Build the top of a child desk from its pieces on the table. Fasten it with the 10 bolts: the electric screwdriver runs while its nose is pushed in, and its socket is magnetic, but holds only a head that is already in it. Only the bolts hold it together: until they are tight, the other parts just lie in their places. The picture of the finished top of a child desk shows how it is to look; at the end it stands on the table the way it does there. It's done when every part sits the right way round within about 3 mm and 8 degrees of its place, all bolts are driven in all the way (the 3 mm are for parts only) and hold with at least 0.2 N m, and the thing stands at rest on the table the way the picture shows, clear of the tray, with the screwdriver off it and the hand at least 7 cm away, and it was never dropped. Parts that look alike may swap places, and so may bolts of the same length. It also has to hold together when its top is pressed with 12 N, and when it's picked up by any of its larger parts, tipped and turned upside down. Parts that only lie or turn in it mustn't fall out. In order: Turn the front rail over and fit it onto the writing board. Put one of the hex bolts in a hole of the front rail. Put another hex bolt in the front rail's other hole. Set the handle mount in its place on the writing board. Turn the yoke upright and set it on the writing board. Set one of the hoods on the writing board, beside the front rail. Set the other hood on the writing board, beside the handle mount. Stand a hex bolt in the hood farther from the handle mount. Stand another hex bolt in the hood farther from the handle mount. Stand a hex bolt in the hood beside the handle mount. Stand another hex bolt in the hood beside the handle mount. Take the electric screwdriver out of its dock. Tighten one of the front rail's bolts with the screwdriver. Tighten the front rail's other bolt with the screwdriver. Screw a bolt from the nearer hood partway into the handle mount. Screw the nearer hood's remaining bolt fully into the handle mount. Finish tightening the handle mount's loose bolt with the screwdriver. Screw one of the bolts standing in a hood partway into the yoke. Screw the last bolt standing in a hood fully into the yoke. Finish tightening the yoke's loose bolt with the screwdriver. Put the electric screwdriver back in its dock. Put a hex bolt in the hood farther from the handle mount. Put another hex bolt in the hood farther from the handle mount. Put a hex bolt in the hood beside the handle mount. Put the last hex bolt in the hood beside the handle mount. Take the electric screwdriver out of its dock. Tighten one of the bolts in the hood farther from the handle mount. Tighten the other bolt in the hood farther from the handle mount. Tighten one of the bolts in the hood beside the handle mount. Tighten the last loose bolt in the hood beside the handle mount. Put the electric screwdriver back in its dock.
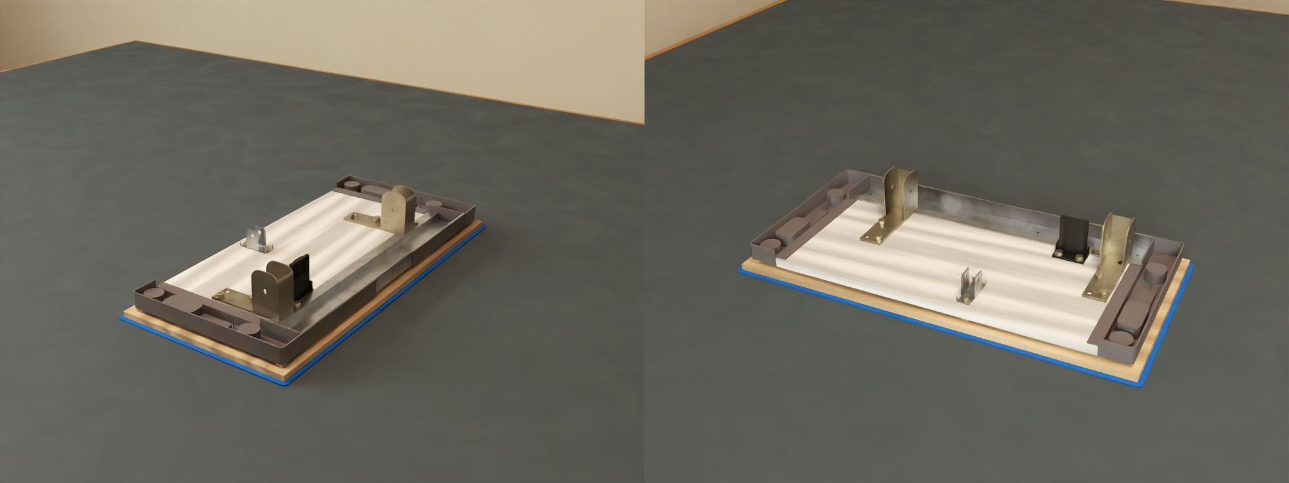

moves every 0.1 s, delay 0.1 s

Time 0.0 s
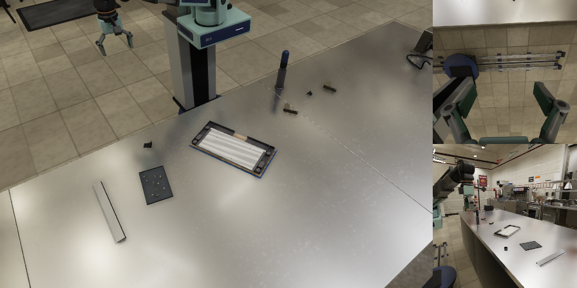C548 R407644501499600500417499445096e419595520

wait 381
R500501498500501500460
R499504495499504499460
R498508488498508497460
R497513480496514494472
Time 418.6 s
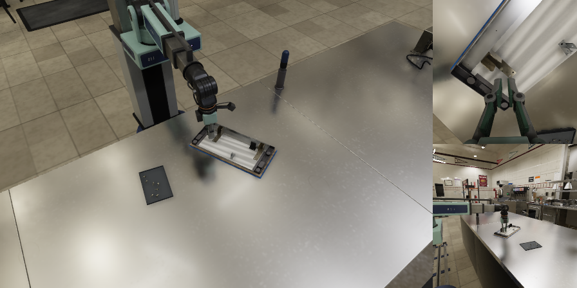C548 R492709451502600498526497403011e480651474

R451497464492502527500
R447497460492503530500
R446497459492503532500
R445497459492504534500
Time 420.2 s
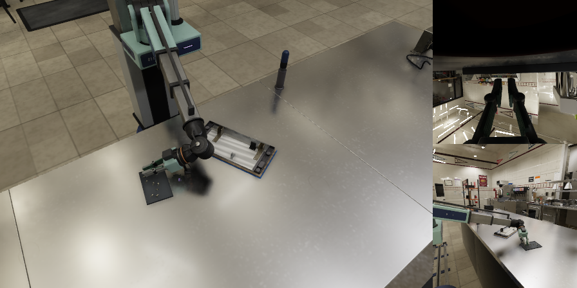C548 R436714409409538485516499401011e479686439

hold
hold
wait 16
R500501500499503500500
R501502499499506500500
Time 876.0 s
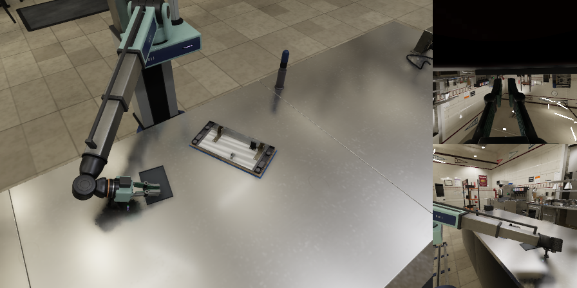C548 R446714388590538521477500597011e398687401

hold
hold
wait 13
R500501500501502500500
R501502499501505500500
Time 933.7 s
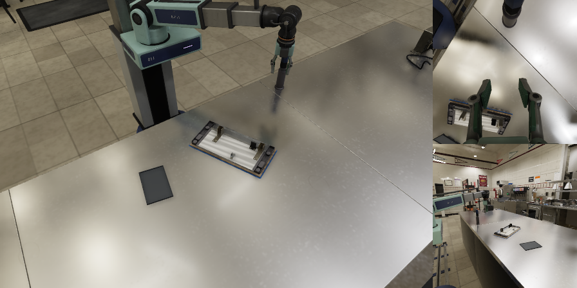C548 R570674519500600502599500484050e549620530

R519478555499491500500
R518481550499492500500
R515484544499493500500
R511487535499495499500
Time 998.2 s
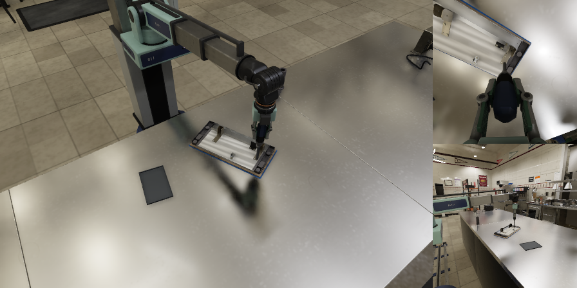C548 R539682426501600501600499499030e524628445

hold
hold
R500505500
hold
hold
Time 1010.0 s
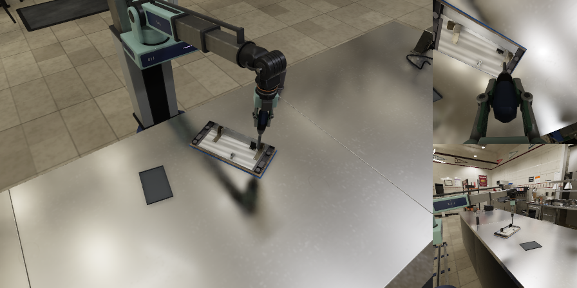C548 R540674432501600501600499499030e525620451

R499514500
R499514500
R500511500
R500508500
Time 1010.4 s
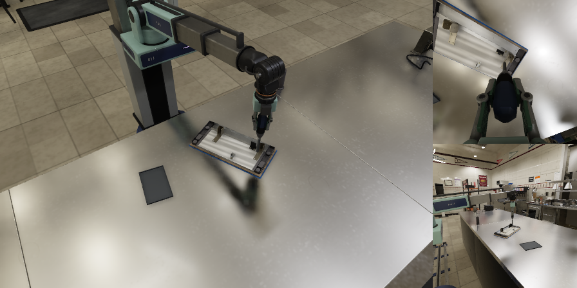C548 R540679432501600501600499499030e525625451

R500505500
R500504500
R500503500
R500503500
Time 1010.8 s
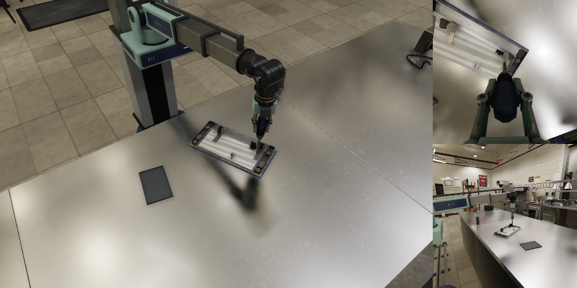C548 R540680432501600501600499499030e525626451

R500504500
R500504500
R500505500
R500505500
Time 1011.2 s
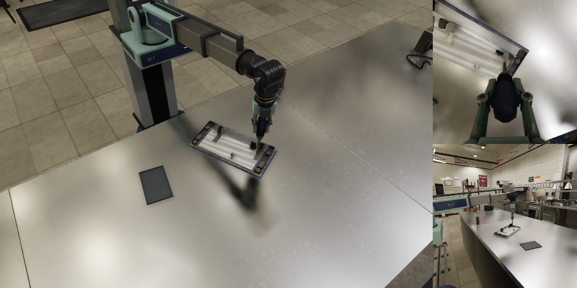C548 R540681432501600501600499499030e525627451

R500505500
hold
hold
hold
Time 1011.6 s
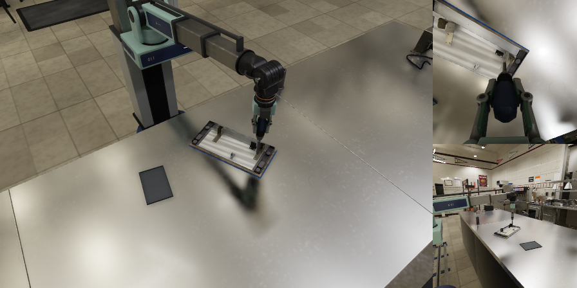C548 R540681432501600501600499499030e525627451

hold
hold
hold
hold
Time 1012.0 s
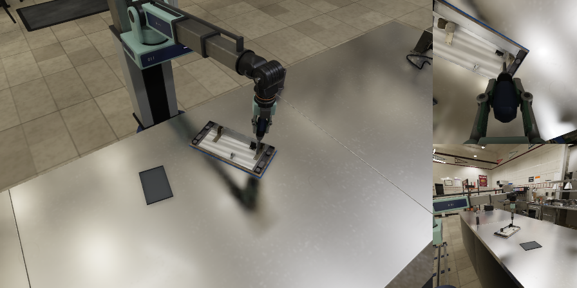C548 R540681432501600501600499499030e525627451

R500504500
hold
hold
hold
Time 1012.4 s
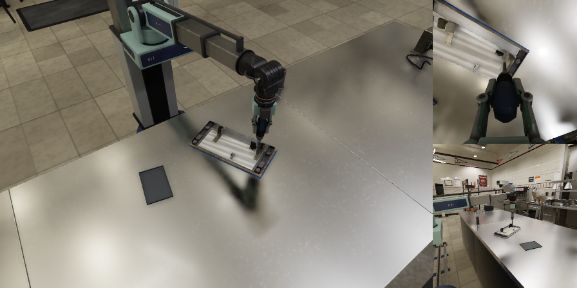C548 R540681432501600501600499499030e525627451

hold
hold
hold
hold
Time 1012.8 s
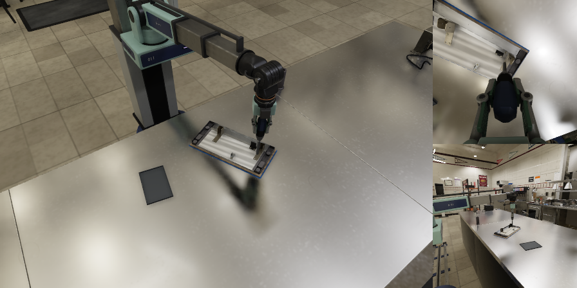C548 R540682432501600501600499499030e525627451

R500502500
R500500500
R500499500
R500499500
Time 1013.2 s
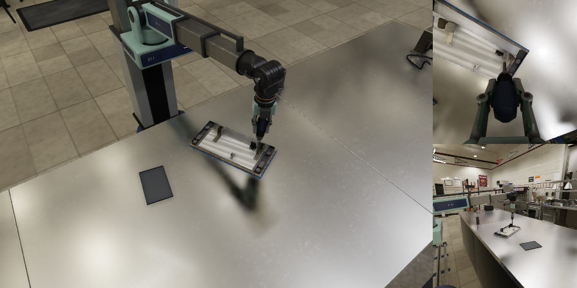C548 R540681432501600501600499499030e525627451

hold
hold
hold
hold
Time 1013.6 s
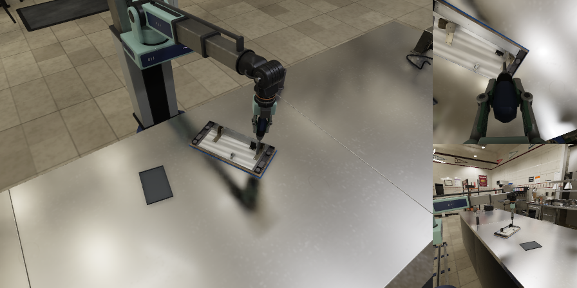C548 R540681432501600501600499499030e525627451

hold
hold
hold
hold
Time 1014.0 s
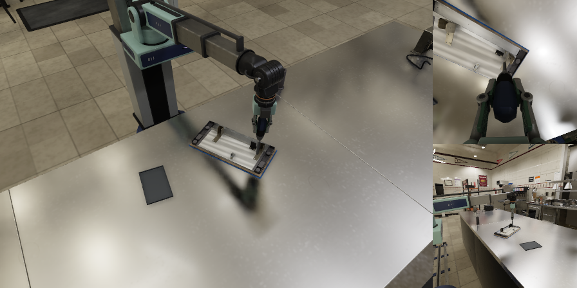C548 R540681432501600501600499499030e525627451

hold
R500502499
R500505499
R500507499
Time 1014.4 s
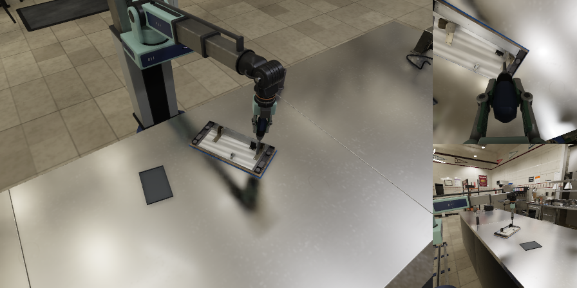C548 R540681432501600501600499499030e525627451

R500508500
R500507500
hold
hold
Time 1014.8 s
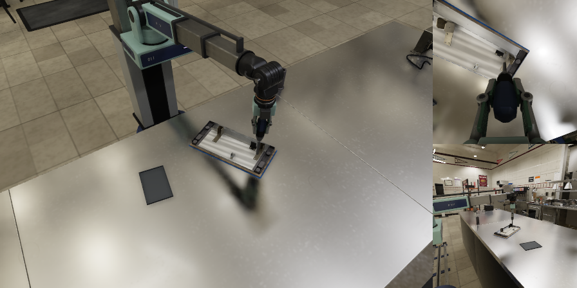C548 R540682432501600501600499499030e525628451

hold
R500506499
hold
hold
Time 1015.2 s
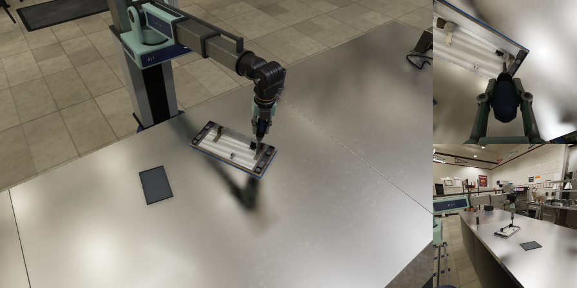C548 R540682432501600501600499499030e525628451

hold
R500506500
hold
hold
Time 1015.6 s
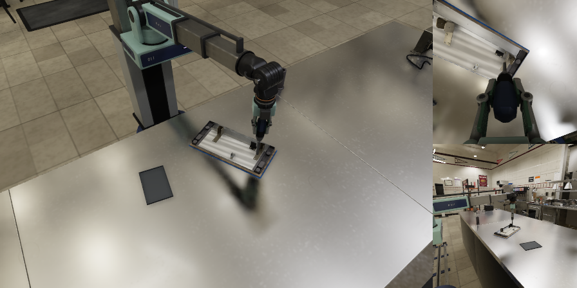C548 R540682432502600501600498499030e524628451

hold
hold
hold
hold
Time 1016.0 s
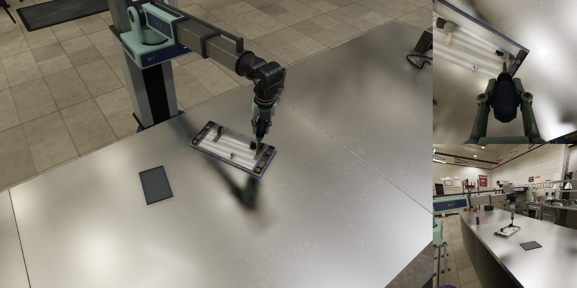C548 R540682432502600501600498499030e524628451

hold
hold
hold
R500503500
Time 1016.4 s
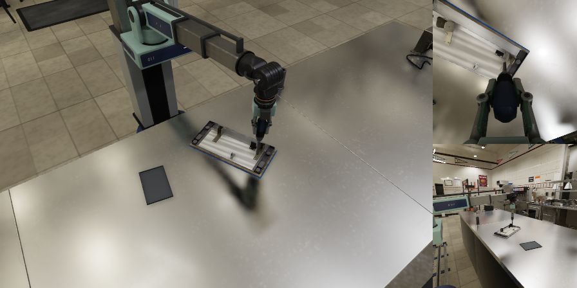C548 R540682432501600501600499499030e525628451

R500501500
R500499500
R500498499
hold
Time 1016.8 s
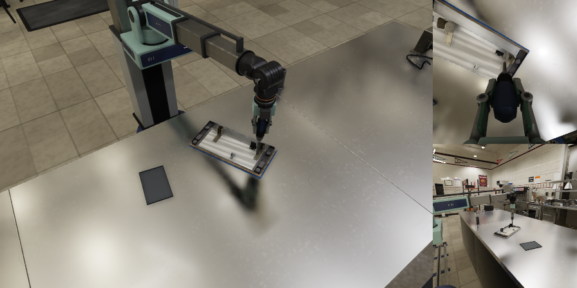C548 R540682432501600501600499499030e524627451

hold
hold
R500500500
hold
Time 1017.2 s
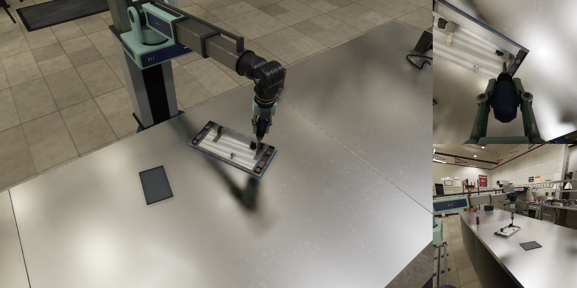C548 R540681432501600501600499499030e525627450

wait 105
R500498500
R500495500
R500491500
R501483502
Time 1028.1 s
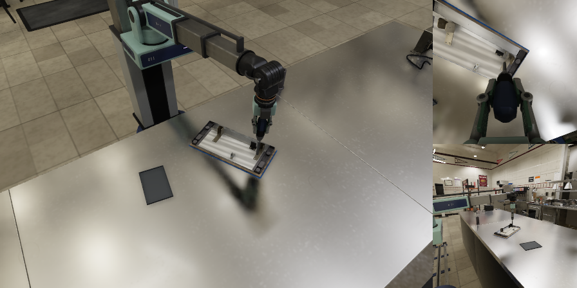C548 R540681431501600501600499499030e525626451

R502475505499500499500
R503468510498500498500
R505462515497501497500
R508460523497501497500
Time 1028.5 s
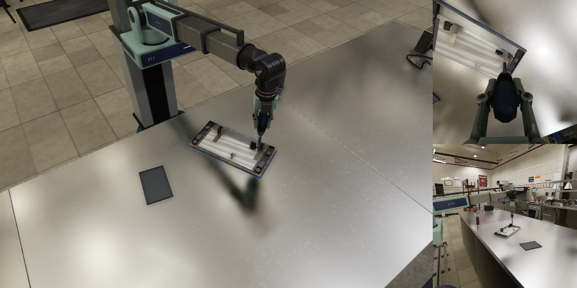C548 R541673433502600500600498498030e524618454

R512462531497501497500
R515469541498501498500
R517477548
R518485554
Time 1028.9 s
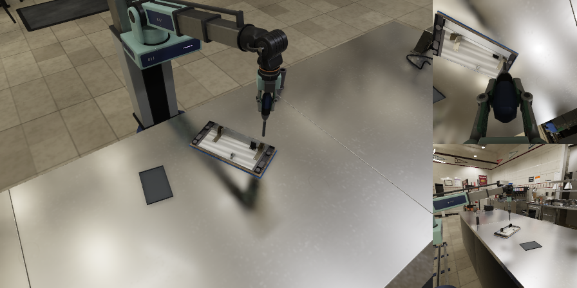C548 R545661444505600496600495497030e527609467

R519492558501501500500
R520497561
R520499562
R521499562502501501500
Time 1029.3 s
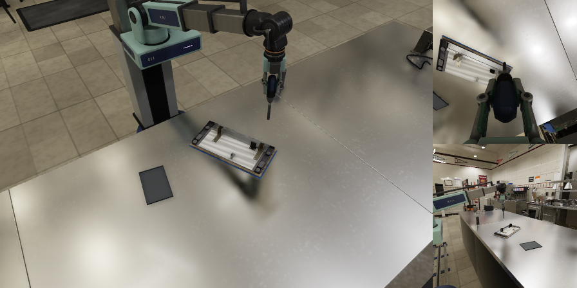C548 R551658464505600497600495496030e532607485

R521499562
R521499562502500501500
R521499563502500501500
R521499563502500501500
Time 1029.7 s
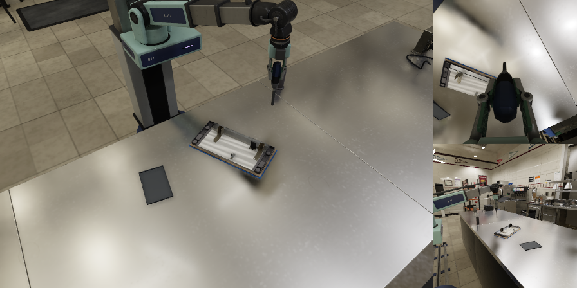C548 R558658485504600498600496496030e538608503

R522498562502500501500
R522497562502499501500
R521495562
R520493562501499501500
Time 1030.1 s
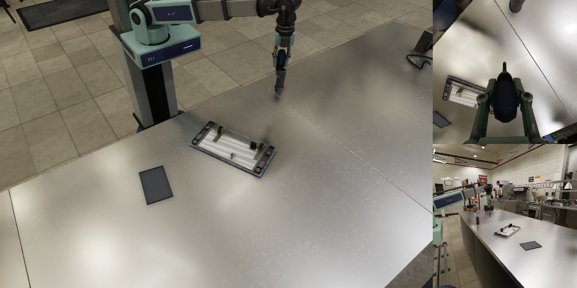C548 R566658506503600500600497496030e544607520

R520491561501499501500
R520488560
R520487559501499500500
R518489554501499500500
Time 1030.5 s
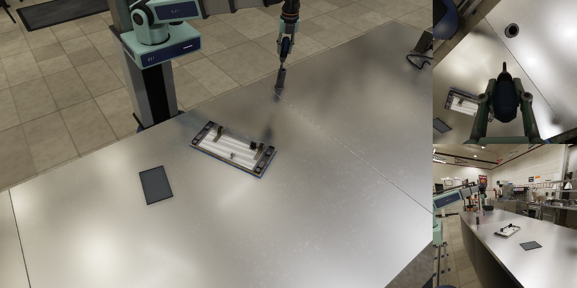C548 R573655527502600500600498497030e550604538

R516493548
R513497538
R510500529501499500500
R507502518
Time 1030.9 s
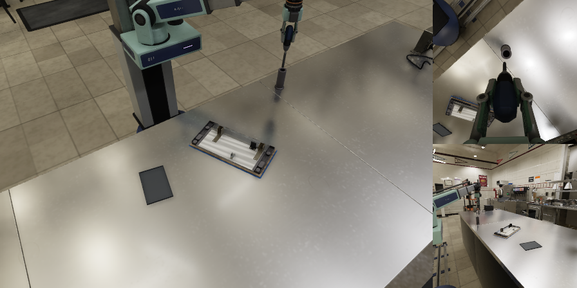C548 R578653542502600501600498498030e554603550

R504504509
R502503504500500500500
hold
hold
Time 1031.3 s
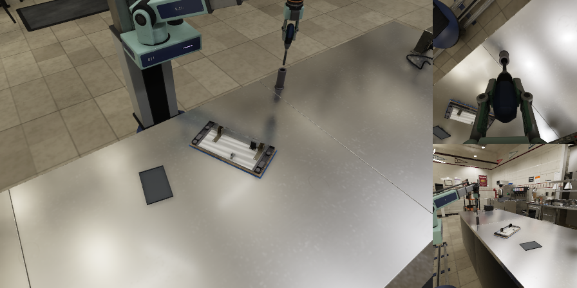C548 R579654546502600501600498498030e555604552

hold
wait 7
R500502499
R500507499
R499515499
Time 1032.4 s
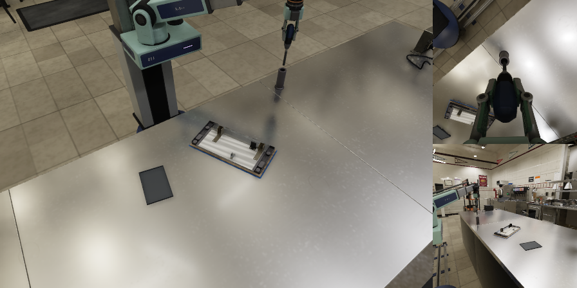C548 R579655546502600501600498498030e555605551

R499521500
R499527500
R500531500
R500534500
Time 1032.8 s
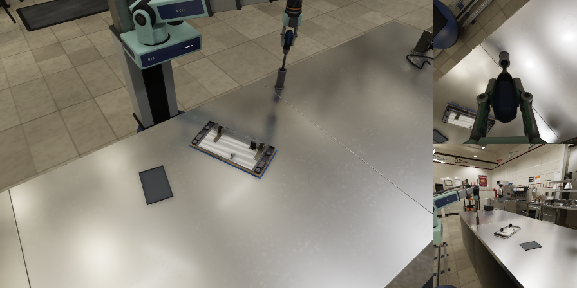C548 R579665546502600501600498498030e555613551

R500535500
R500535500
R500533500
R500526500
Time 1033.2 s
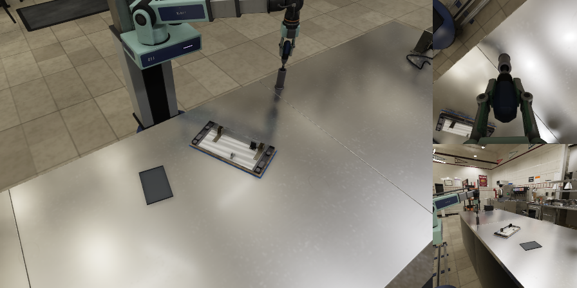C548 R579676546502600501600498498030e555623552

R500518500
R500509500
hold
hold
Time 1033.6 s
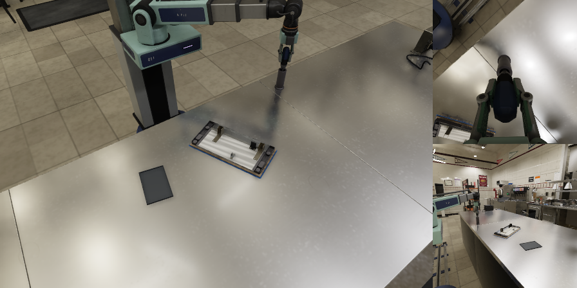C548 R579681546502600501600498498030e555627552

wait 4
R500500500
R500502500
R500504500
R499504500
R499504500
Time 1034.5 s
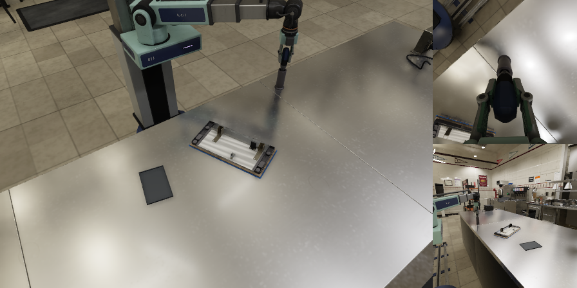C548 R579682546502600501600498498030e555628552

R499504500
R500504500
R500504500
R500504500
